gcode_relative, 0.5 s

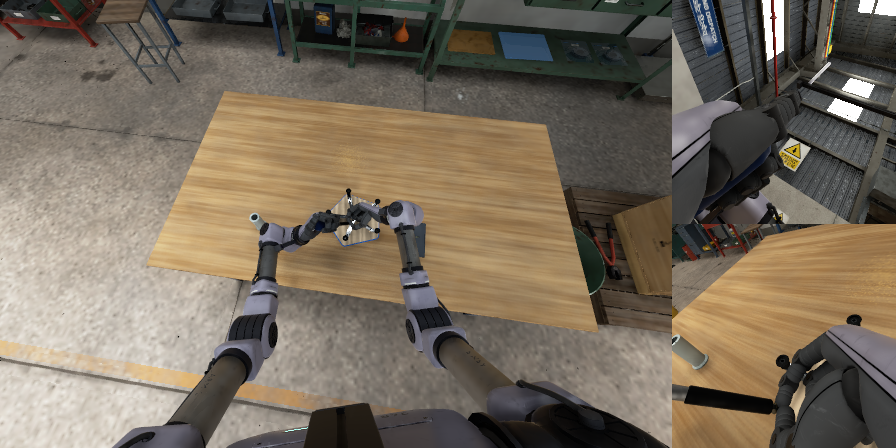R 504 -89 126, -31 77 -56, 94 18 -28, 0, tips 15 40 108, 21 51 109, 5 44 66, -12 42 59, -27 39 53. L 409 -32 303, -62 -71 35, -71 31 -63, 0, tips 66 -94 79, 22 -46 77, 5 -43 75, -11 -39 73, -29 -47 74. Base. Camera 215 -7 890, 36 -4 -93, -12 -99 0

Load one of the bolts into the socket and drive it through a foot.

T1 G91 G1 X0.5 Y1.2 Z-0.4 A6.3 B-8.3 C-14.9 S0.0
T1 M100 (middle) 0.0 0.0 0.9
T1 M100 (ring) 0.2 -0.2 1.3
